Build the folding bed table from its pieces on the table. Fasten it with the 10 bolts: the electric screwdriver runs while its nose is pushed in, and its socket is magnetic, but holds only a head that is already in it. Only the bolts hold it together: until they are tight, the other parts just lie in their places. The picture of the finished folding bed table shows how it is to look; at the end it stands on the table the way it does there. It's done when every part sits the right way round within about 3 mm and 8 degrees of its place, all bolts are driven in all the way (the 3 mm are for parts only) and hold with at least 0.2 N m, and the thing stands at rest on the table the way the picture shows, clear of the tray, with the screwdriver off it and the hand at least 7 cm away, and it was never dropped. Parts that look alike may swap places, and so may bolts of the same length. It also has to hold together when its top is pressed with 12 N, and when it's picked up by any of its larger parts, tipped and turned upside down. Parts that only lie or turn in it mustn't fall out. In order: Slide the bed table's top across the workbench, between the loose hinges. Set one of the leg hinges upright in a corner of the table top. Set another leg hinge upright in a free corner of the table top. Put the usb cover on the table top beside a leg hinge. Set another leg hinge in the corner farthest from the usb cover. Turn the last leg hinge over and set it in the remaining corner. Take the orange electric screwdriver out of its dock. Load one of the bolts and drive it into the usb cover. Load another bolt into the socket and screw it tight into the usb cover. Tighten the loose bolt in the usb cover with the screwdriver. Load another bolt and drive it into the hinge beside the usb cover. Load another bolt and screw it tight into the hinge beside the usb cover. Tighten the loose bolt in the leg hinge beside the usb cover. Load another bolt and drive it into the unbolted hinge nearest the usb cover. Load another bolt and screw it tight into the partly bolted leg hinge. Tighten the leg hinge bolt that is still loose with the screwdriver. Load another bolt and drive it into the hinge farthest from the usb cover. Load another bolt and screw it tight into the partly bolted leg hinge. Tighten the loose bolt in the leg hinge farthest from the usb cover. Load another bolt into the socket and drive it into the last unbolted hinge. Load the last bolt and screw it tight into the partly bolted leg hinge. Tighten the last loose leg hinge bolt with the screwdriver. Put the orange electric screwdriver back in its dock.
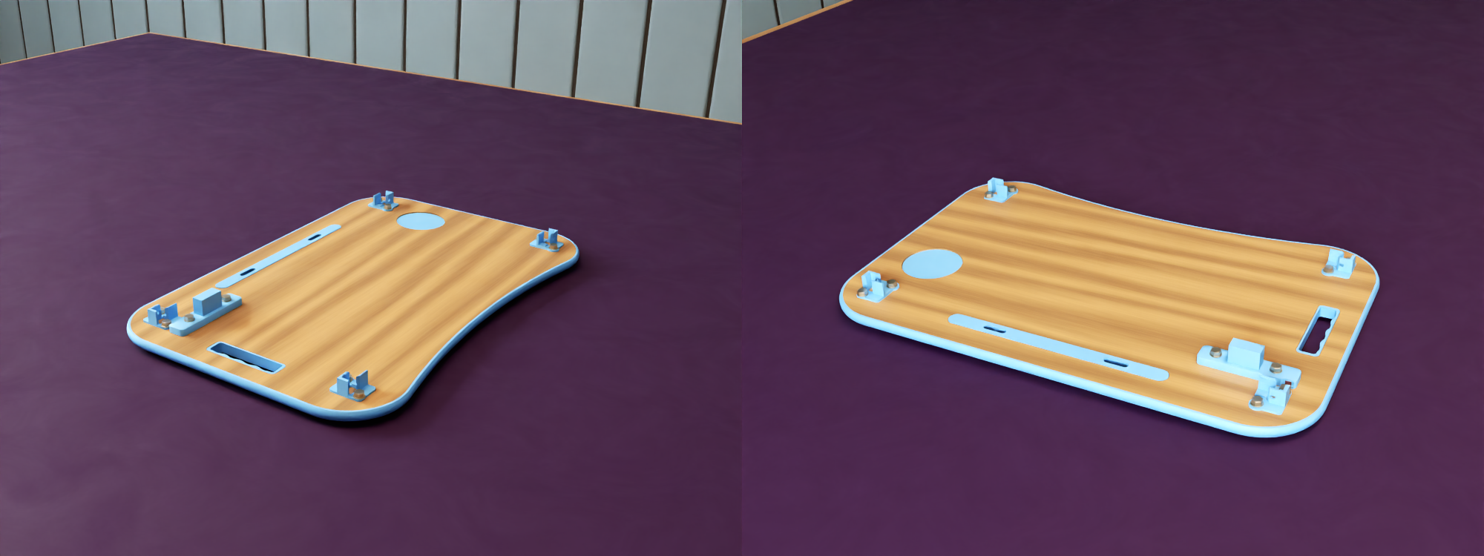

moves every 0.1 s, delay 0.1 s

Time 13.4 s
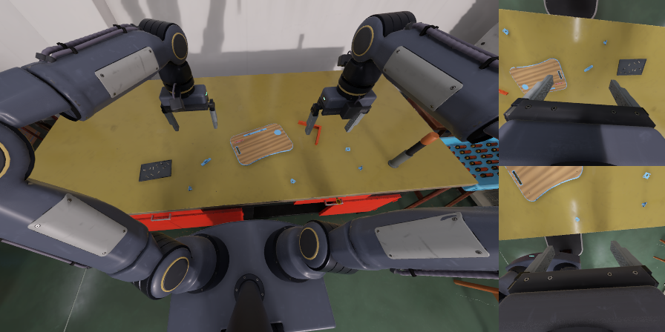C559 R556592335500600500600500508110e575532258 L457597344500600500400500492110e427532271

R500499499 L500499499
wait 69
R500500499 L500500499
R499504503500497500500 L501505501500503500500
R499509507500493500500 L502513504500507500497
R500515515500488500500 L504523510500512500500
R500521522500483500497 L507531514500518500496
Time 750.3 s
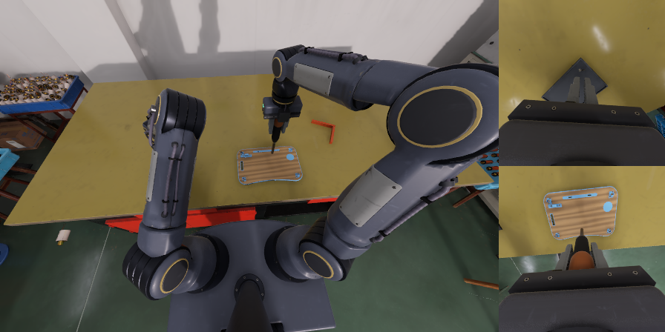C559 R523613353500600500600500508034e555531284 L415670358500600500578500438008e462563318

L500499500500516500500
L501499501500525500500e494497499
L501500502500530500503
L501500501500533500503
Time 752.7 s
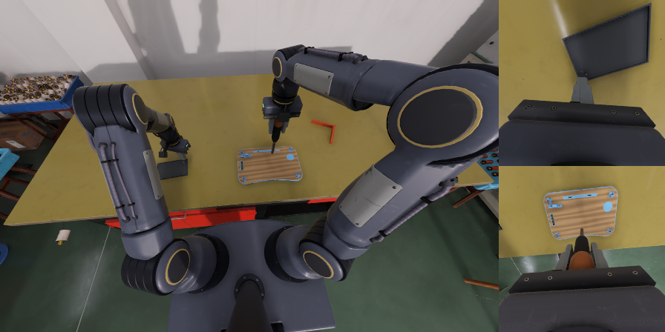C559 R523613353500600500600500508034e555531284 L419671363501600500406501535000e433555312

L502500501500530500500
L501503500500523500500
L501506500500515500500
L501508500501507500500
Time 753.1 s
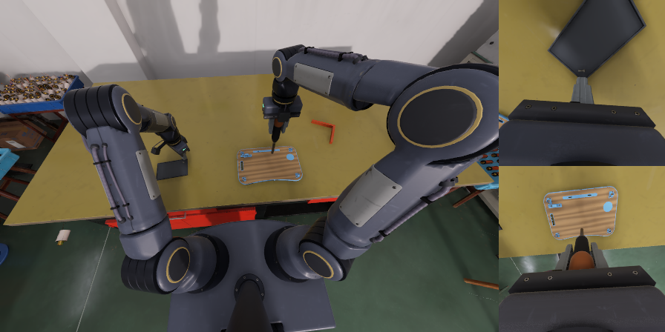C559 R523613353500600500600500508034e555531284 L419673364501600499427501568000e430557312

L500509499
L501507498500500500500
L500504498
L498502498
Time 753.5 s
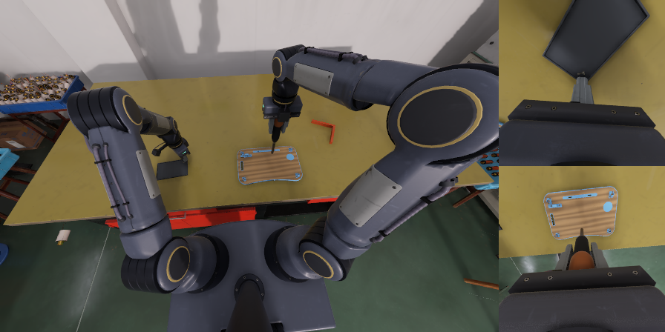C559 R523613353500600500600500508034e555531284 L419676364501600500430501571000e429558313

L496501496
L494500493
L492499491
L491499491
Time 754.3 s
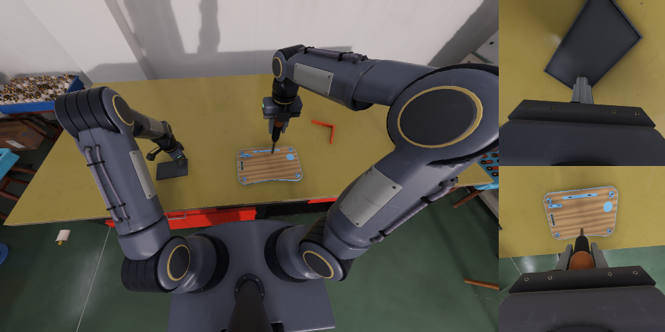C559 R523613353500600500600500508034e555531284 L413677358501600500430501571000e425557311

L497497495500500500514
L499492498500500500509
L501487500
L502483501
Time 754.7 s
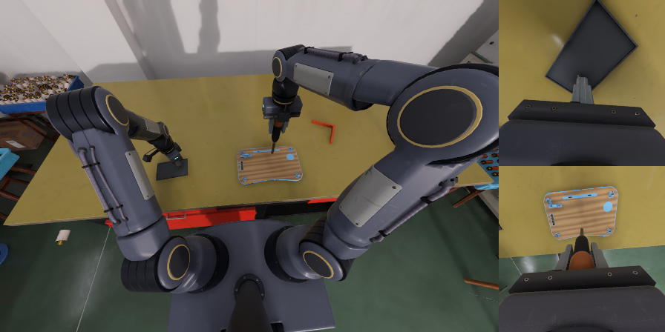C559 R523613353500600500600500508034e555531284 L412675357501600500430501571000e425555309

L501482500
L500489500
hold
hold
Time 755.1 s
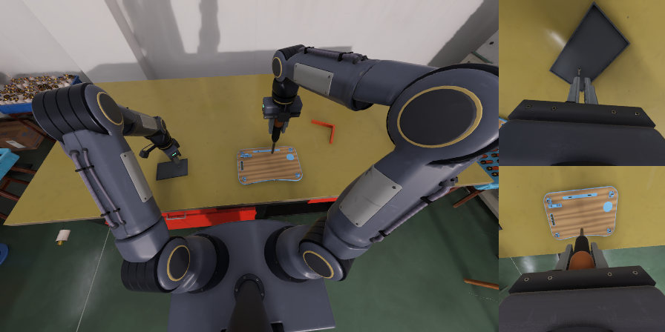C559 R523613353500600500600500508034e555531284 L412669358501600500430501571008e425552307

hold
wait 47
L501501498
L503507498500502500500
L504513497500503500500
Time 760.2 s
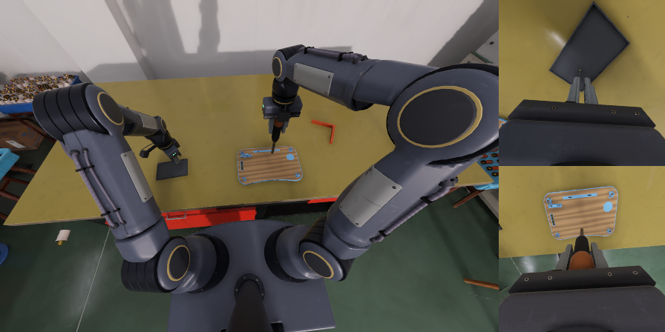C559 R523613353500600500600500508034e555531284 L413670357501600500430501571008e425553307

L504517496500503500500
L503516496500502500500
L502511498
L501505499
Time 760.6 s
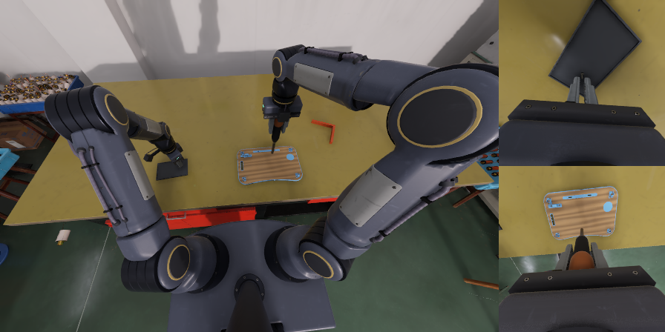C559 R523613353500600500600500508034e555531284 L414677356501600499433501574008e425556310

hold
hold
L501499499500500500503
L501499500500500500503
L500499500500500500503
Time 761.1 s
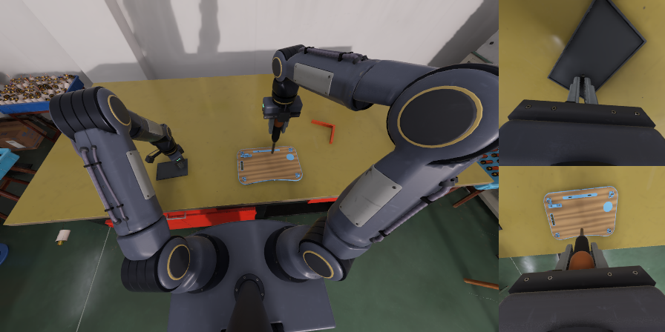C559 R523613353500600500600500508034e555531284 L414678356501600499432501574008e425556311

L500499499501500500503
L500500499501500500503
L500499499500500500496
hold
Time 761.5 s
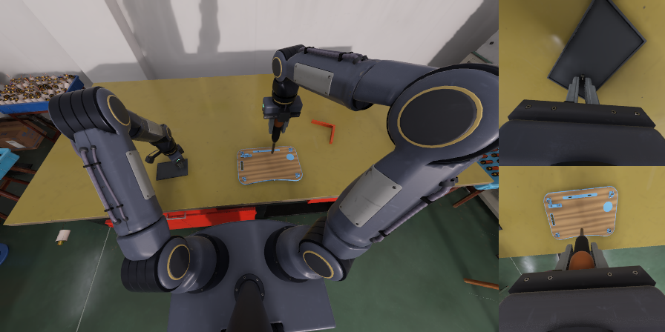C559 R523613353500600500600500508034e555531284 L414678356501600500433501574011e425556311

hold
hold
hold
hold
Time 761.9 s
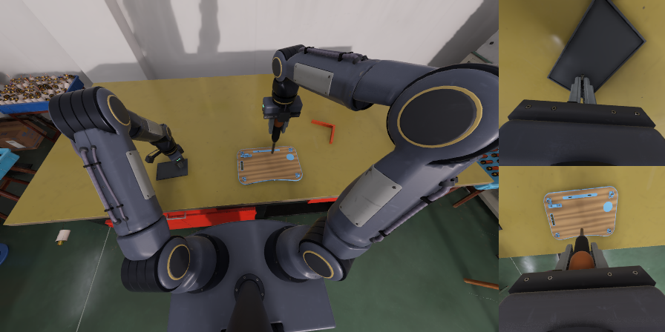C559 R523613353500600500600500508034e555531284 L414678356501600500432501574004e425556310

L499500498
L497500496
hold
hold
L500499499500500500495
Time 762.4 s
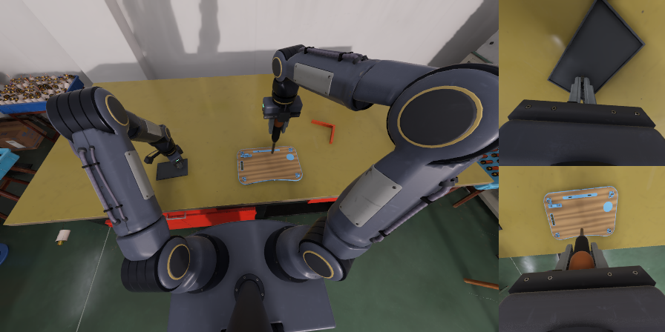C559 R523613353500600500600500508034e555531284 L413678355501600500433501574004e424556310

hold
hold
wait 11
L500498499500500500509
L500495499
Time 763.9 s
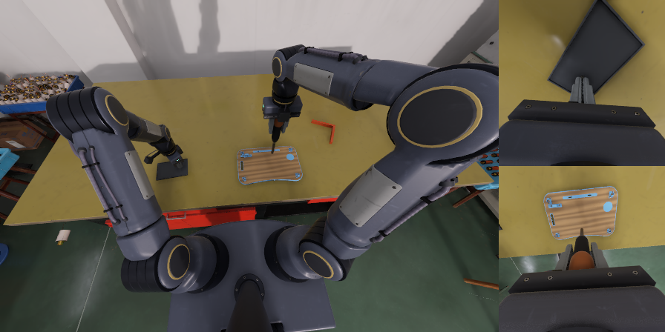C559 R523613353500600500600500508034e555531284 L413678355501600500433501574002e424556310

L501490499
L503486500500497500500
L508483500500492500500
L515484499500485501509e519489496
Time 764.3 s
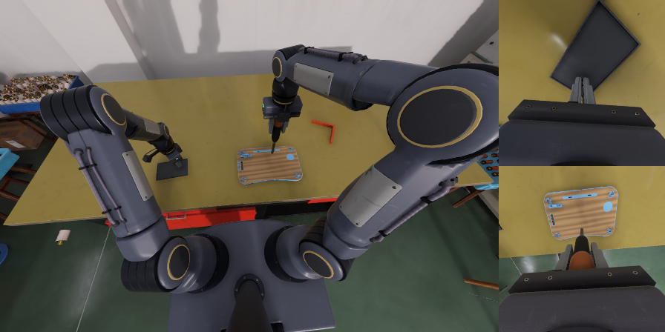C559 R523613353500600500600500508034e555531284 L414673356501600500430501571002e426553307

L522486498500479501500
L529491498500473500500
L532495498500469500500
L534496497500466500500
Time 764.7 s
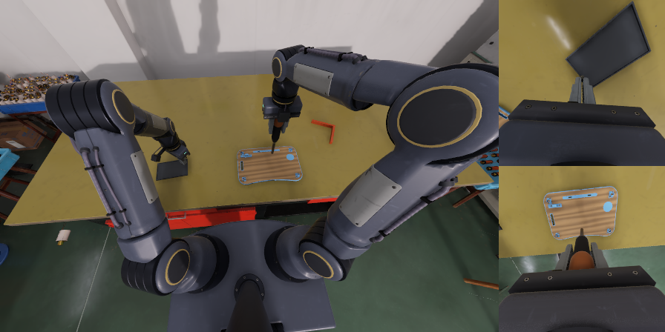C559 R523613353500600500600500508034e555531284 L424669355500600500410500543003e437549307

L535495497500466500500
L535495497500466499500e537498498
L534496497500466499500
L535496497500466500500
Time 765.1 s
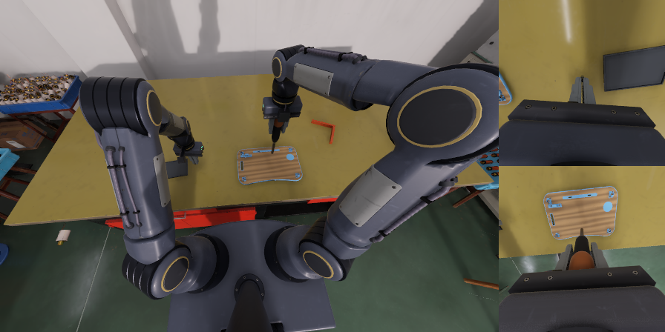C559 R523613353500600500600500508034e555531284 L440667354501600500400501492003e453548305

L536496497499466500500
L536497497498467499500
L536497497496469497500
L536497495492472493500
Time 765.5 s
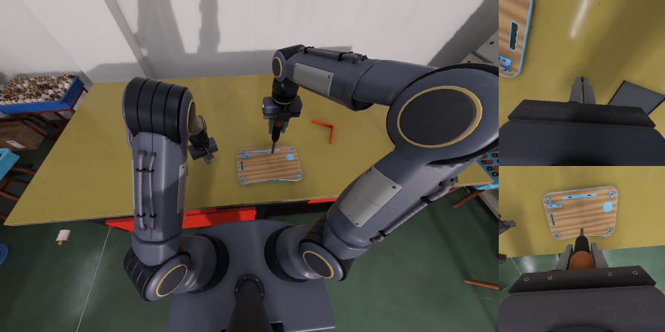C559 R523613353500600500600500508034e555531284 L455666353502600498417500445003e467549303

L538496494489475489500
L539495494486479483500
L541495494484481478500
L542494495484482475500
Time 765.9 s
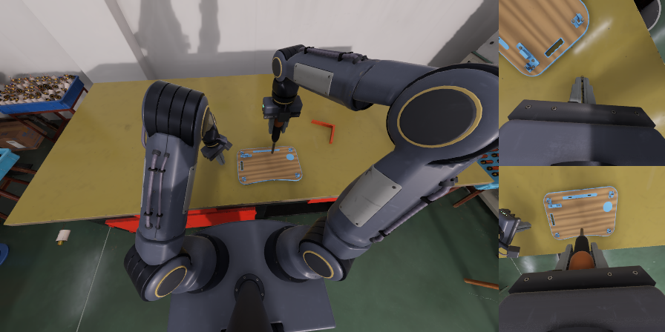C559 R523613353499600500600501508034e555531284 L472664351524596484442500418003e465552308

L542493496486483473500
L541490498488483472500e474513517
L540489499490483471500
L541490499491483470500
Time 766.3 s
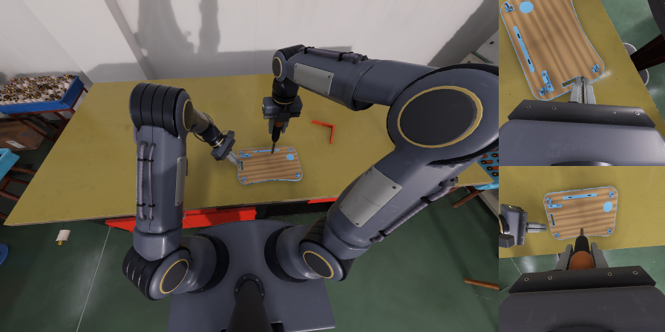C559 R523613353500600500600500508034e555531284 L490661350563574477465500406003e454557315

L540490500493482470500
L538489501496482470500e476522516
L537489501498483471500
L535491502499485474500
